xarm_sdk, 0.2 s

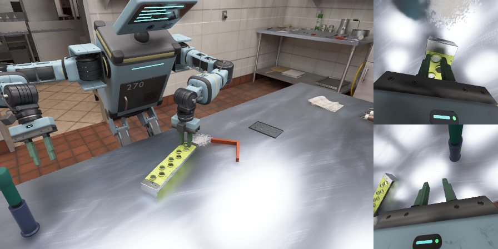R 439 -516 164, 53 0 -85, -28 -94 -17, 33. L 504 -20 57, 0 0 -100, 92 40 0, 26. Base. Camera 1144 -490 601, -70 52 -49, 60 80 0
right.set_servo_cartesian([438.9, -515.8, 164.1, -168.4, -30.0, -22.2])
right.set_gripper_position(257)
left.set_servo_cartesian([503.6, -20.3, 57.0, 180.0, 0.0, 113.6])
left.set_gripper_position(197)
base.move(0.0, 0.0, 0.0)

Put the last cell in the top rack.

right.set_servo_cartesian([439.1, -515.8, 163.9, -168.4, -30.0, -22.2])
left.set_servo_cartesian([503.6, -20.3, 57.0, 180.0, -0.1, 113.6])
left.set_gripper_position(151)
base.move(0.0, -0.2, 0.0)
